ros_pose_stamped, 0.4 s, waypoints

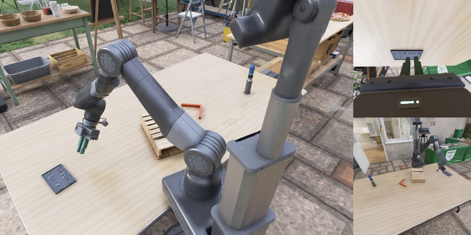R 490 394 854, -30 53 -79, -88 -48 0, 10. Base. Camera -409 348 1645, 71 -36 -61, -45 -89 0
pose: {position: {x: 0.4896, y: 0.3935, z: 0.8539}, orientation: {x: -0.815, y: 0.482, z: 0.278, w: 0.162}}
gripper: {position: 0.0100}
base: {forward: 0.0000, left: 0.0000, turn_left: 0.000}

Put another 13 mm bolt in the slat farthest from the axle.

pose: {position: {x: 0.4627, y: 0.4656, z: 0.7972}, orientation: {x: -0.752, y: 0.493, z: 0.366, w: 0.239}}
base: {forward: 0.0001, left: 0.0001, turn_left: 0.000}
